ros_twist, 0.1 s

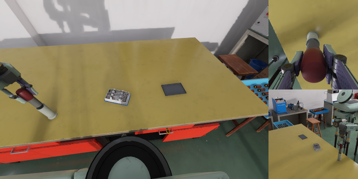R 557 433 195, 0 0 -100, 95 -30 0, 36. Base. Camera 231 -9 573, 63 -7 -77, -11 -99 0

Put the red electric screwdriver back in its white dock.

twist: {linear: {x: 0.010, y: 0.001, z: -0.005}, angular: {x: 0.00, y: 0.00, z: 0.00}}
gripper: {position: 0.000}
cmd_vel: {linear: {x: 0.000, y: 0.000}, angular: {z: 0.00}}
